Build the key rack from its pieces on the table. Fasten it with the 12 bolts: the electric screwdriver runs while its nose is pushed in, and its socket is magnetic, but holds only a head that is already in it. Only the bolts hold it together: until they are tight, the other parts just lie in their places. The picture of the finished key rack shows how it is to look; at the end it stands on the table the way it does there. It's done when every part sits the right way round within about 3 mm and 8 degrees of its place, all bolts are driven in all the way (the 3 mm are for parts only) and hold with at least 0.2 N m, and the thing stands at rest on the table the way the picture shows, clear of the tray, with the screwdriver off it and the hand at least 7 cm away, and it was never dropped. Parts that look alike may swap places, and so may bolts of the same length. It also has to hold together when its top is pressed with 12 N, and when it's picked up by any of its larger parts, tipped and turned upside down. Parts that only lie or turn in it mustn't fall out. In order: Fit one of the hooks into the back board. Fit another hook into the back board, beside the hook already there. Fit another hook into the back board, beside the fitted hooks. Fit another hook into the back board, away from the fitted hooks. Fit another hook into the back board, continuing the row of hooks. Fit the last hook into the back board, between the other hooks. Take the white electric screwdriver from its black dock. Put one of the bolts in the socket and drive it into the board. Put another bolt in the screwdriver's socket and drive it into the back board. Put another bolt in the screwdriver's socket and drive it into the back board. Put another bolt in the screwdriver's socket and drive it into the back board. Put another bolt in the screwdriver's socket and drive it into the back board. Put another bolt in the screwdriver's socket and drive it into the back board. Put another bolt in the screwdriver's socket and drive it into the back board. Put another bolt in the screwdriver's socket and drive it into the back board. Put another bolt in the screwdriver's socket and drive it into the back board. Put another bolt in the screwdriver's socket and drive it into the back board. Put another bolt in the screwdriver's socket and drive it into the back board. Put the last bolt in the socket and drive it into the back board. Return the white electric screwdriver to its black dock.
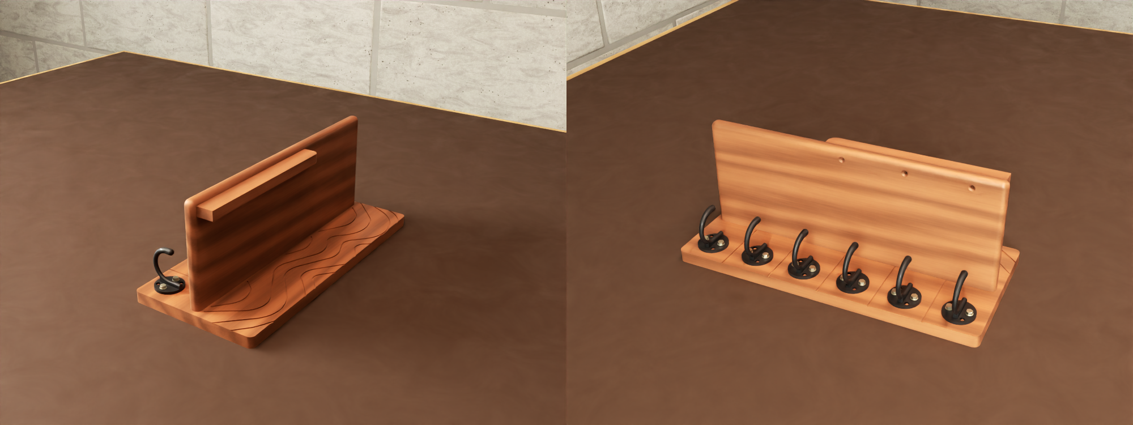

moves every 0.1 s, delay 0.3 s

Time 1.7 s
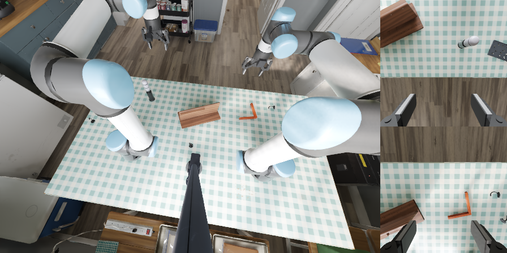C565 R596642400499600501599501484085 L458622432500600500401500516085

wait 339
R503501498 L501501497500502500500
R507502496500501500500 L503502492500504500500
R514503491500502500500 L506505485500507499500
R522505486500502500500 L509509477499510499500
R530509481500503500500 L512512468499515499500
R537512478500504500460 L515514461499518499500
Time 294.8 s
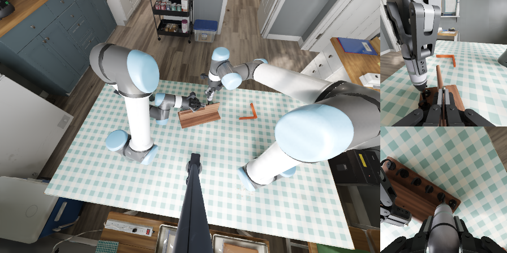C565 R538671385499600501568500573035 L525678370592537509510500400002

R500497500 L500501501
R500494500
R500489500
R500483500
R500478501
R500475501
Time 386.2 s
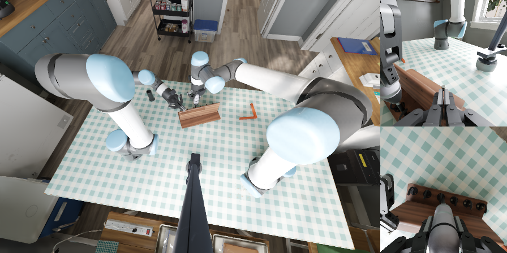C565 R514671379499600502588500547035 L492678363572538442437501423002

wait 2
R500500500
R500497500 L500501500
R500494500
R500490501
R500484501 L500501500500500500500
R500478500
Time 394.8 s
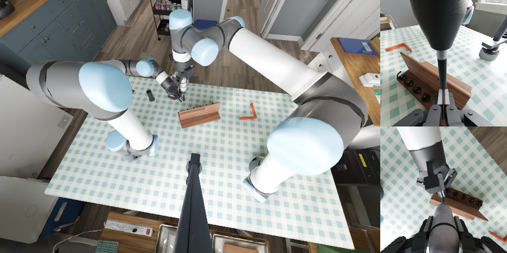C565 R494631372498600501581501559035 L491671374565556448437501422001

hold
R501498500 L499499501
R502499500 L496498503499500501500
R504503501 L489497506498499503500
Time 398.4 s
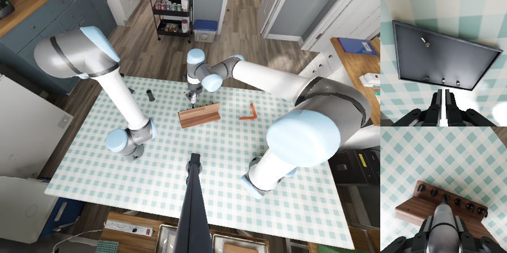C565 R509667377499600502581500559035 L363703420492593463598500478005

hold
hold
hold
hold
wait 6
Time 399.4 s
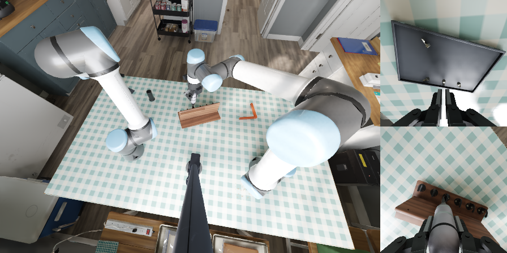C565 R509667377499600502581500559035 L363704420492593464598500478005

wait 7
R500500500 L500501500
R501500501 L500502500
R501501502 L500504500
R501502502 L500505499
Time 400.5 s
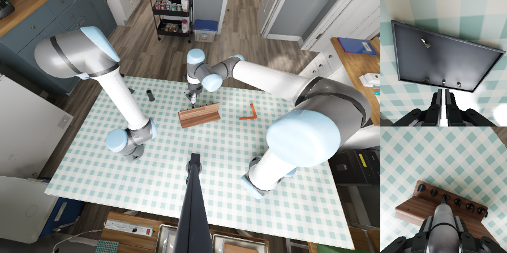C565 R509667377499600502581500559035 L363704420492593464598500478005

R501503501 L501506499
R501502500 L500506500
R500502500 L500505500
L500503500
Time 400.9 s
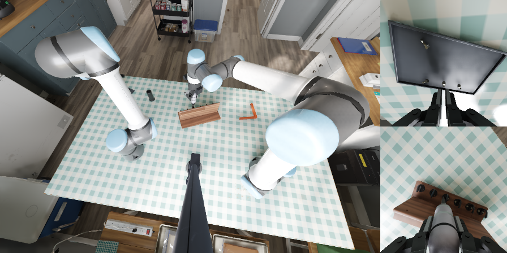C565 R509668377499600502581500559035 L363705420492593463598500478005

hold
R500499500 L500501500500500500494
hold
hold
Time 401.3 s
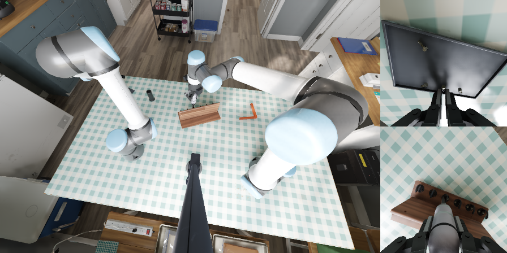C565 R509669378499600502581500559035 L363707420492593464598500478005

hold
hold
hold
hold
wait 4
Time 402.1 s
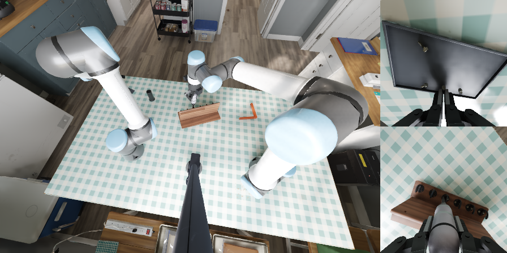C565 R509669378499600502581500559035 L363707420491593464598500478002

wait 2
R500500500 L500499499
R500502500 L501496499
R499503500 L502490499500501499500
R499504500 L505485498500502497500
R500505500 L513481495499505494500
R500505500 L522479491497508491500
R500505500 L531479486496512488500
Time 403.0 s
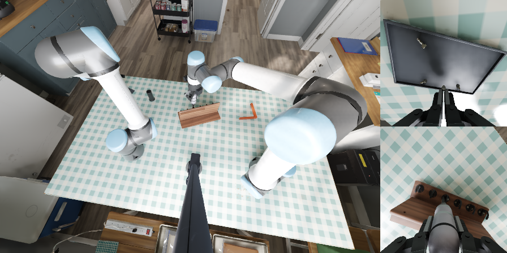C565 R509670378499600501581500559035 L364705420492593464597499477002

L538481482495515484500
L544483480495517481500
L546484479496518479500
L546485479497518478500
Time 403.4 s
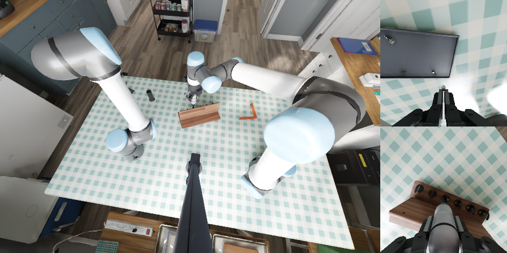C565 R509671378499600501581500559035 L375696415500592461591484463002

L547486479498518477500
L548486478498517477500
L549485477499517476500
L549486477501516476500
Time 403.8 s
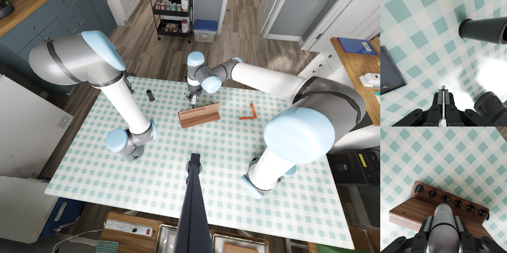C565 R509671378499600501581500559035 L394689405515587454569457442002

R501504500 L551487478502516476500
L551489479503515476500
R500504500 L550490478503515475500
R500505500 L550491477505514475500
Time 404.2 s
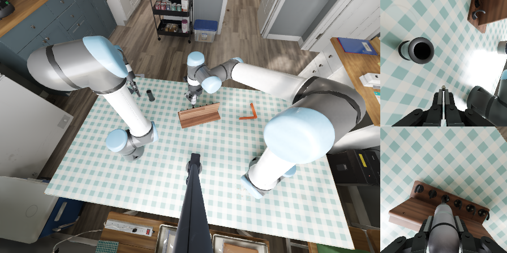C565 R509671378499600501581500559035 L416683395531580448534440428002

L552492478506513475500
L551493478507512475500
L549493478507512475500
L549493478508511475500
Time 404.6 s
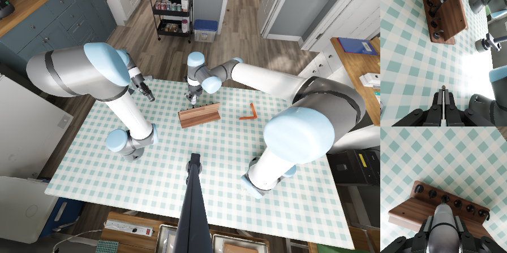C565 R509671378499600501581500559035 L438679385545570444495439421002

L551493477509510474500
R501505500 L551495477510509474500
L550497477511508474500
L544500480510506477500
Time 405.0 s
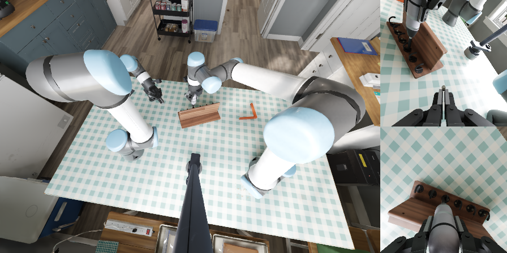C565 R509671378499600501581500559035 L459676375557557441460456419002

L539503483509505480500
L530505487507503484500
L521506490505502489500
R500504500 L512506494503501494500
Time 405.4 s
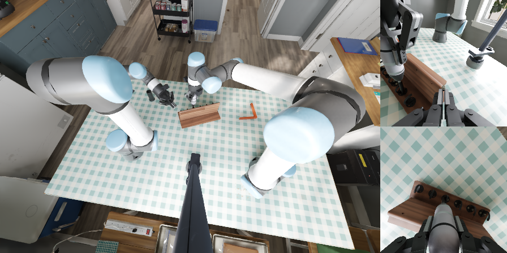C565 R509672378499600501581500559035 L479675365568543441440486421002

L505505498
L501503500501499499500
hold
L500500500
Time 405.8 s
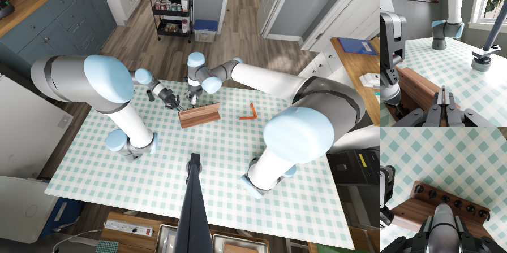C565 R509672378499600501581500559035 L487677361571537441436499423002

hold
hold
hold
L500501500
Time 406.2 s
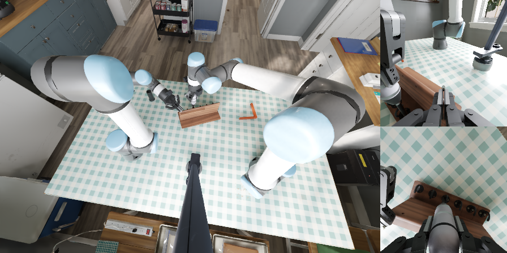C565 R509672378499600501581500559035 L488678361572537442437500422002

L500502500
L500503500
hold
R500499500500500500500 L500500500
hold
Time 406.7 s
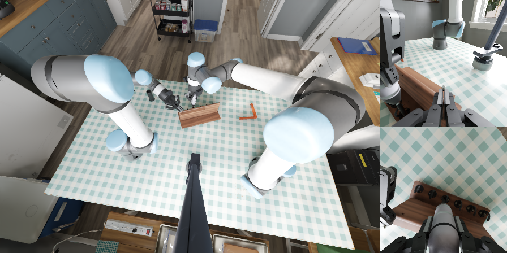C565 R509672378499600501581500559035 L488678361572537442437500422002

hold
hold
hold
hold
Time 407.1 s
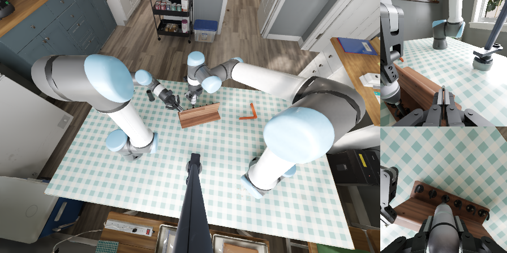C565 R509671378499600501581500559035 L488678361572537442437500422002

hold
R500500500
R500497500
R500494500 L500501500
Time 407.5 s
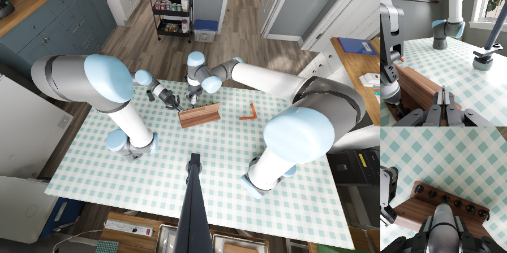C565 R509671378499600501581500559035 L488678361572537442437500422002

R500489500
R500483500
R500477501
R500475501
R500475500
R500481499
